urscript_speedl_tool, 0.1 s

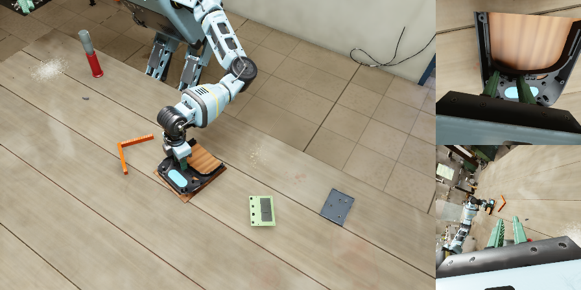R -677 734 1158, 40 51 -76, -81 59 -3, 19. L -135 1037 699, 4 100 -5, 55 -6 -83, 36. Base. Camera 1062, -1 80 60, 100 1 0

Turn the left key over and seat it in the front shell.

speedl(in_tool([0.000, 0.000, 0.000, 0.00, 0.00, 0.00]), a=5) # right
rq_move(210) # right
speedl(in_tool([0.001, -0.003, -0.007, -0.02, -0.02, -0.04]), a=5) # left
rq_move(182) # left
set_base([0.000, 0.000, 0.00])
